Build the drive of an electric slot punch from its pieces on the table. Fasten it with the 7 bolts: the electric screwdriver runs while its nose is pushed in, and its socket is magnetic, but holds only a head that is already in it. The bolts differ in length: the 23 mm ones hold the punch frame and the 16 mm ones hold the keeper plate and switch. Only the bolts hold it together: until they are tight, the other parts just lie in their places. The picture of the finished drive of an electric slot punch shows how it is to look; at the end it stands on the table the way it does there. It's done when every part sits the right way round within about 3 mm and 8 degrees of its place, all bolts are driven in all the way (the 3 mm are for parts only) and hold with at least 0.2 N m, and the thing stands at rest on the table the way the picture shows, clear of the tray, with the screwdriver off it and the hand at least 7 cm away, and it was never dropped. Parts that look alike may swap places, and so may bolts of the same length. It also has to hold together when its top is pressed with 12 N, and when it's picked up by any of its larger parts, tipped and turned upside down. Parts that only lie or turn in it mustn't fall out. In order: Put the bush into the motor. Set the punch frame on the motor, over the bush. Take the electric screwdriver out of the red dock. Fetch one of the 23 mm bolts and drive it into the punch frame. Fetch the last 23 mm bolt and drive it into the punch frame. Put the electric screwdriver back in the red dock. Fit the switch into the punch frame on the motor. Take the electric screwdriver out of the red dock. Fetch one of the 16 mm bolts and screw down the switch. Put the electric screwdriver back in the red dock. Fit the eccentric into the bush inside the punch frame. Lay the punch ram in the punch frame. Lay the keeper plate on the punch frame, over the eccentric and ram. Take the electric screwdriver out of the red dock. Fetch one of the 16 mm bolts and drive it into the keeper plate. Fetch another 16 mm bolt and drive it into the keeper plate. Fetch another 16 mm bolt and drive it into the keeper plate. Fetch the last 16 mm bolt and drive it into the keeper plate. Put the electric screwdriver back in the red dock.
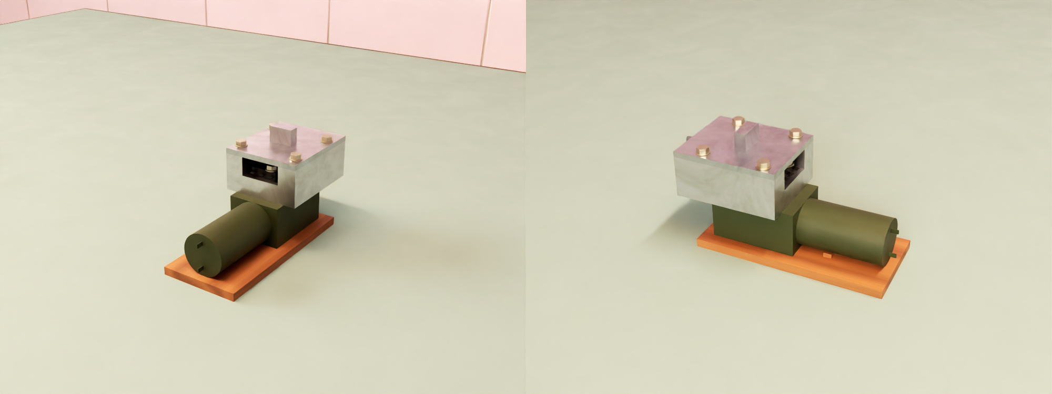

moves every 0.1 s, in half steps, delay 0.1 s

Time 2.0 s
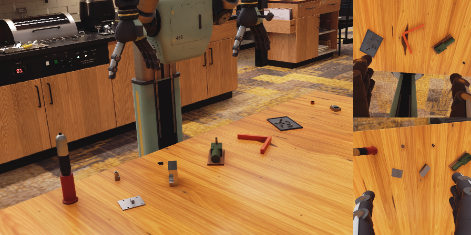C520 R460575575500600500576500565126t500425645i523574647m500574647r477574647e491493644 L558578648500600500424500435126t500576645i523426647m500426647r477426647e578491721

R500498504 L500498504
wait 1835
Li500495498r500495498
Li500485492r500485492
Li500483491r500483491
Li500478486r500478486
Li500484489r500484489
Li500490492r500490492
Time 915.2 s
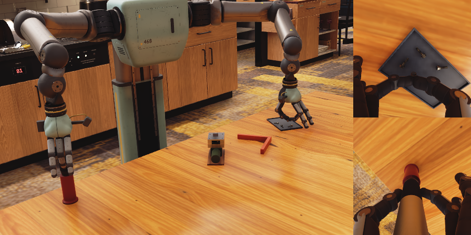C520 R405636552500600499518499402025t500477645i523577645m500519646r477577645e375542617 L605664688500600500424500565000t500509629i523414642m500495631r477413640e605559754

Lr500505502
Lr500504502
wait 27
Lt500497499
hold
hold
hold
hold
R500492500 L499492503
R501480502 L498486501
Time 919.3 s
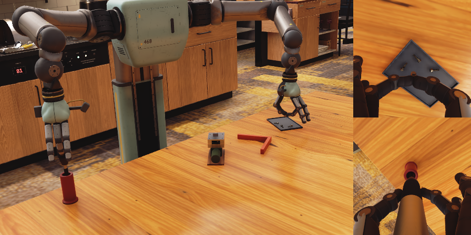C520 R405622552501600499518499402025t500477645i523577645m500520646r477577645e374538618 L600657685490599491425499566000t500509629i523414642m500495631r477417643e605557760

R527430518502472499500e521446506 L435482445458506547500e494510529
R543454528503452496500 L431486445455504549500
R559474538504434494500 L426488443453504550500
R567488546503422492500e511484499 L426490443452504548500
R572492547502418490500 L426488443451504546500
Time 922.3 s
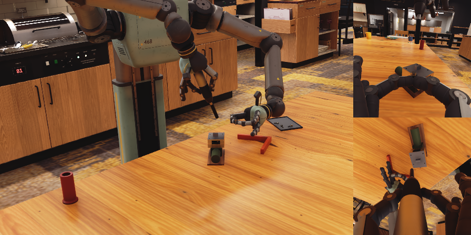C520 R517604618533590529407527523025t500477645i523577645m500520646r477577645e419517614 L543644638424500435435499576000t500509629i523414642m500495631r477417643e597592749

R559494536480442472500
R539494526486458480500
R520496513492476488500
R505496506
R499496503499498498500
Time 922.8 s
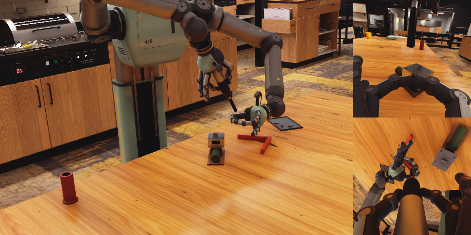C520 R531604626537587533415546474025t500477645i523577645m500520646r477577645e429516615 L544644638424500435435499576000t500509629i523414642m500495631r477417643e597592749

hold
hold
hold
hold
hold
hold
hold
L498498501
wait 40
R500496504496496502500
R504496509491494504500
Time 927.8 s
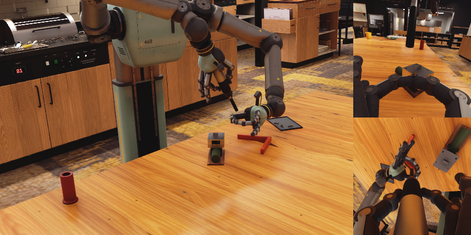C520 R532604626537587533415546473025t500477645i523577645m500520646r477577645e430516615 L543644638424500435435499576000t500509629i523414642m500495631r477417643e597592749

R517496521481486511500
R529496533472474520500e600450560
R538496542467466527500
R543498548462462532500
R535502541467468529500
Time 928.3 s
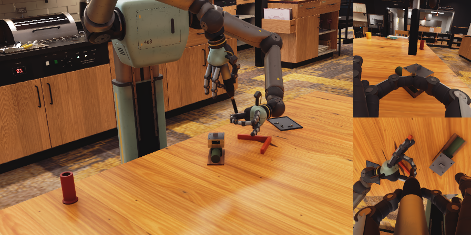C520 R537604632519596520418526450025t500477645i523577645m500520646r477577645e450506628 L543644637424500435435499576000t500509629i523414642m500495631r477417643e597592749

R526506530476476523500
R509506514486484513500e558510545
R500504504494492505500
hold
hold
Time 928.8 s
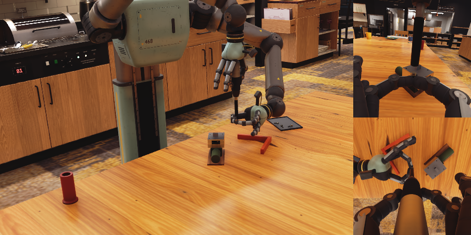C520 R543606639498600502427500431025t500477645i523577645m500520646r477577645e470504646 L544644638424500435435499576000t500509629i523414642m500495631r477417643e597592749

Lt500497498
hold
hold
hold
hold
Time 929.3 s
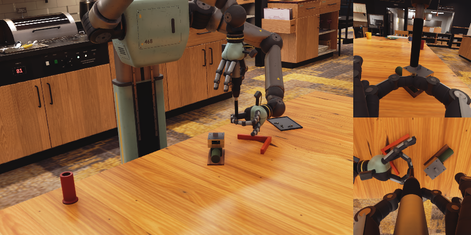C520 R544606639498600502427500431025t500477645i523577645m500520646r477577645e470504646 L544644638424500435435499576000t500509629i523414642m500495631r477417643e597592749

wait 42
L498494501
L499488503
L499488503
L499490503
L498492501
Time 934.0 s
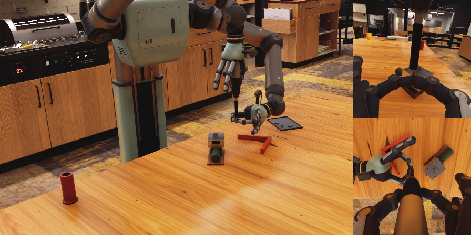C520 R544606639498600502427500431025t500477645i523577645m500520646r477577645e470504646 L544643638424500435435499576000t500509629i523414642m500495631r477417643e597591749

hold
L498498501
hold
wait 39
R496498502
R497498504500502500500
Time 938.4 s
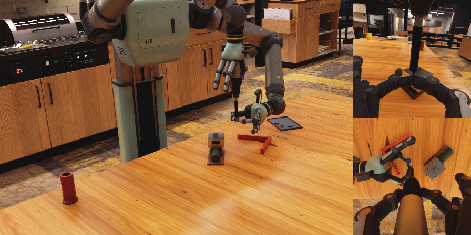C520 R544606639498600502427500431025t500477645i523577645m500520646r477577645e470504646 L544642638424500435435499576000t500509629i523414642m500495631r477417643e598591750

R496498502
R498498501
R499498498
R500498500
R499498503
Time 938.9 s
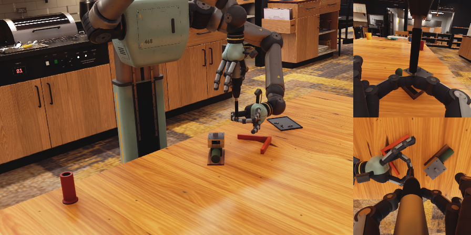C520 R544606639498600502427500432025t500477645i523577645m500520646r477577645e471504646 L544642638424500435435499576000t500509629i523414642m500495631r477417643e598591750

R496498506
R492498506 Lm500504498
R490498503
R493498499
R495498498
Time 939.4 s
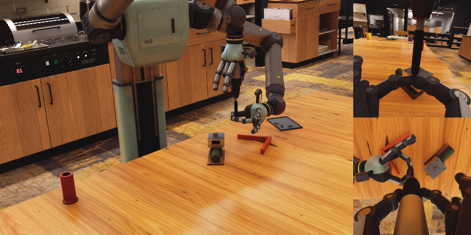C520 R543607639498600502427500432025t500477645i523577645m500520646r477577645e471504646 L544642638424500435435499576000t500509629i523414642m500495631r477417643e598591750

R496498497
R499498498
R500498500
hold
R499496503
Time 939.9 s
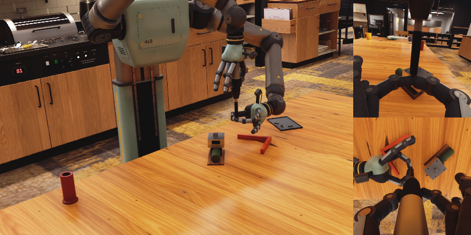C520 R544607639498600502427500432025t500477645i523577645m500520646r477577645e471505645 L544642638424500435435499576000t500509629i523414642m500495631r477417643e598591750

R497498504500496500500
R495498504500492500500
R495498503500492500500
R496498500500492500500
R496498500500500500500
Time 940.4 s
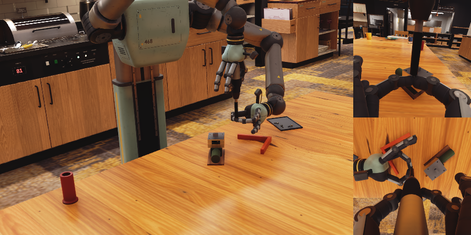C520 R544608639498600502430500428025t500477644i523577645m500520646r477577645e471504646 L544642638424500435435499576000t500509629i523414642m500495631r477417643e598591750

R497498499500510500500
R497498499500516500500
R496498502500518500500
R496496502499508498500
R496496502499492498500
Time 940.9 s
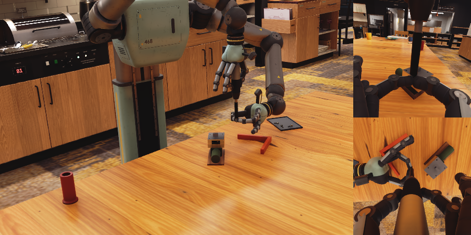C520 R544608639498600502423500436025t500477644i523577645m500520646r477577645e471505645 L544642638424500435435499576000t500509629i523414642m500495631r477417643e598591750

R496498502500488500500
hold
Lm500505497
hold
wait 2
Re502522481
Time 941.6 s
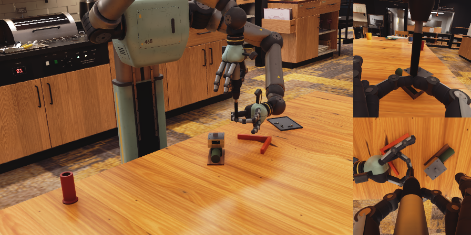C520 R544608639498600502427500431025t500477644i523577645m500520646r477577645e471505646 L544642638424500435435500576000t500509629i523414642m500495631r477417643e598591750

R496494502
R497492499
R496490502
hold
R496494502
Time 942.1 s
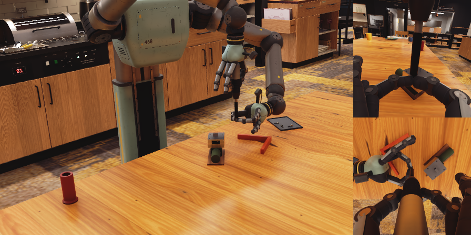C520 R543607639498600502427500431025t500477644i523577645m500520646r477577645e471507643 L544642638424500435435500576000t500509629i523414642m500495631r477417643e598591750

hold
hold
hold
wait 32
Lt500498499m500503499
Lt500499500m500501500
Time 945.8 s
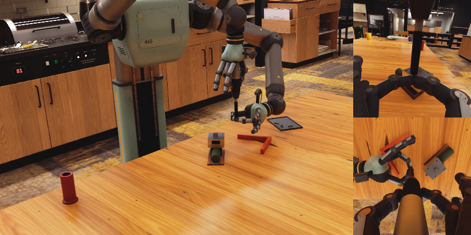C520 R543607639498600502427500431025t500477644i523577645m500520646r477577645e471507643 L544642638424500435435500576000t500510629i523414642m500495631r477417643e598591750

Lt500501500m500499500
hold
Lt500502500m500498500
Lt500502500m500498500
Lt500505500i500495497m500494500r500494497
Lt500508500i500490493m500491500r500488493
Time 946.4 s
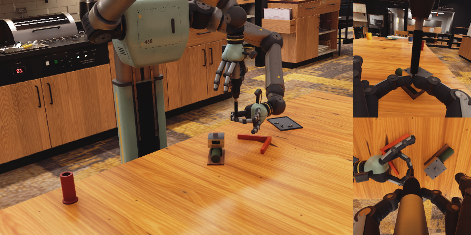C520 R543607639498600502427500431025t500477644i523577645m500520646r477577645e471507643 L544642638424500435435499576000t500511629i523414642m500493631r477417643e598591750

Lt500506500i500490493r500486491
Li500491493r500488491
Li500492494r500491493
Li500494495
Lr500497497
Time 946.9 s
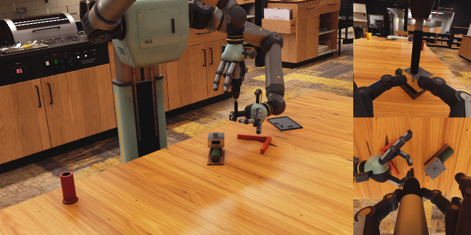C520 R543607639498600502427500431025t500477644i523577645m500520646r477577645e471507643 L544642638424500435435499576015t500518629i523401632m500484631r477401632e598591750

hold
L499500503r500499499
L503500507i500499499r500498498
R493496499 L511500513
R486496494 L517500516r500496496
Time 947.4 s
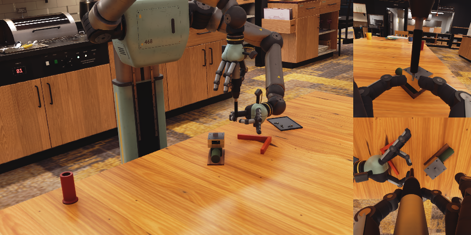C520 R543607639498600502427500431025t500477644i523577645m500520646r477577645e471507643 L545642638424500435435499576016t500518629i523399630m500484631r477400632e598591750

R470498484 L518502518i500498498r500497497
R448500472 L514502515r500497498
R432500462 L503500507501500497500
R424498453 L493500499504500494500r500496497
R423498451 L480504492512500488500
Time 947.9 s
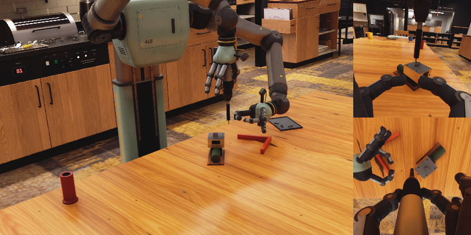C520 R534608633498600502427500432025t500477644i523577645m500520646r477577645e462505637 L549643642424500435435500576016t500518629i523399631m500484631r477400631e598590753

R430504456 L467510483520500477500r500499499
R447512468 L458512478527500469500e516456468
R464518482 L452516474531502463500
R481518494 L454520478527502465500r500498498
R493514499 L460524486522500472500
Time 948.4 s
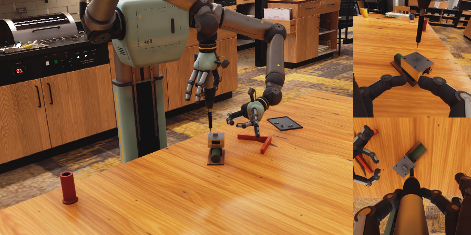C520 R518611622498600502427500431025t500477644i523577645m500520646r477577645e450503630 L540647637427530438435499576016t500518629i523399631m500484631r477399631e601581747

R498506501 L472526493514500482500
R499500503 L481524498507500492500
L487520500
L489512501
L494506501
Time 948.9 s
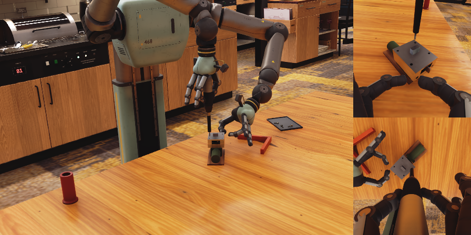C520 R517613622498600502427500431025t500477644i523577645m500520646r477577645e450505629 L533655635433547443435500576016t500518629i523399631m500484631r477399631e601580740

hold
hold
hold
hold
hold
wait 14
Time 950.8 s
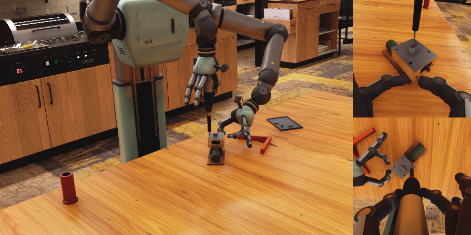C520 R517613622498600502427500431025t500477644i523577645m500520646r477577645e450505629 L533656635433547443435500576016t500518629i523399631m500484631r477399631e601581740

hold
hold
hold
hold
hold
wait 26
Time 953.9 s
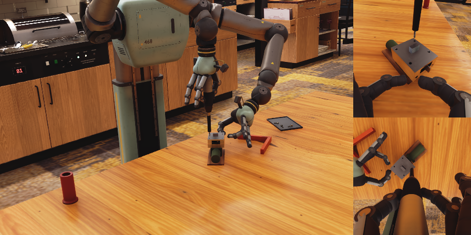C520 R517613622498600502427500431025t500477644i523577645m500520646r477577645e450505629 L533656635433547443435500576016t500518629i523399631m500484631r477399631e601581740

hold
hold
hold
hold
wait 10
R496502500
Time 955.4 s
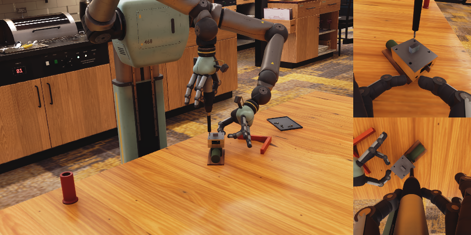C520 R517613622498600502427500431025t500477644i523577645m500520646r477577645e450505629 L533656635433547443435500576016t500518629i523399631m500484631r477399631e601581740

R494508501
R495510503
R496506502
R496504502
R498502501
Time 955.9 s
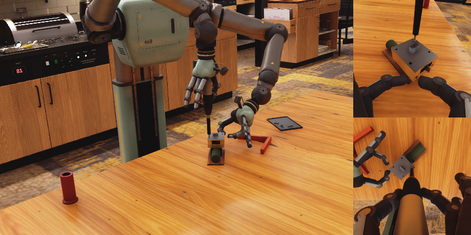C520 R517616622498600502427500431025t500477644i523577645m500520646r477577645e450506628 L533656635433547443435500576016t500518629i523399631m500484631r477399631e601581740

hold
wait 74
R496498500
R496502500
R496508502
R496510502
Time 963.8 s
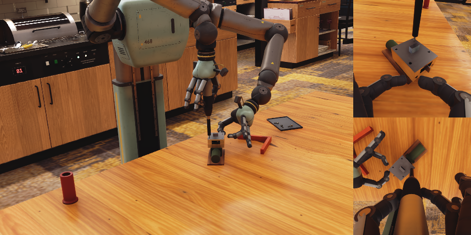C520 R517617622498600502427500431025t500477644i523577645m500520646r477577645e450507628 L533656635433547443435500576016t500518629i523399631m500484631r477399631e601581740

R496510502
R496510502
R495514503
R494514501
R494512501503500501500
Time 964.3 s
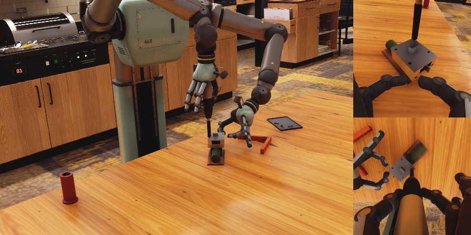C520 R517619622498600502427500431025t500478644i523577645m500520646r477577645e451508627 L533655635433547443435500576016t500518629i523399631m500484631r477399631e601581740

R494514501
R494516501501500502500
R495518503
Rt500528487m500460477
hold
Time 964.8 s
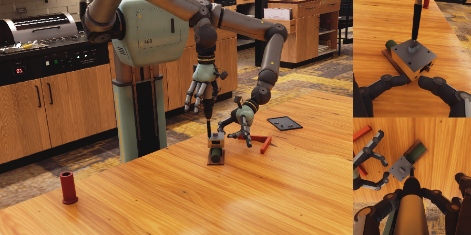C520 R517619622498600502427500432025t500478644i523577645m500520646r477577645e451508627 L533655635433547443435500576016t500518629i523399631m500484631r477399631e601581740

hold
hold
R492518502
hold
hold
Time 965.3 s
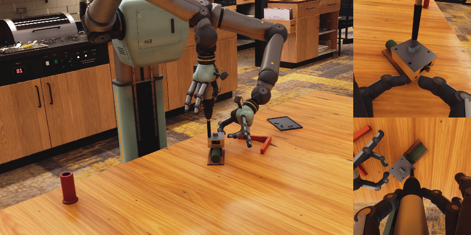C520 R517620622498600502427500431024t500478644i523577645m500520646r477577645e451509627 L533656635433547443435500576016t500518629i523399631m500484631r477399631e601581740

R494518501
hold
hold
hold
R495518503
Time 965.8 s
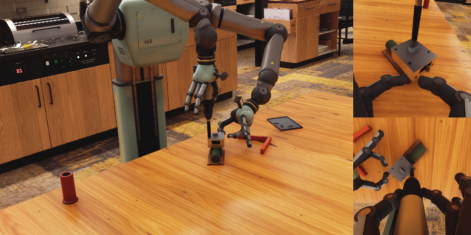C520 R517620622498600503427500431024t500478644i523577645m500520646r477577645e451509627 L533655635433547443435500576016t500518629i523399631m500484631r477399631e601581740

hold
hold
R494518501
hold
hold
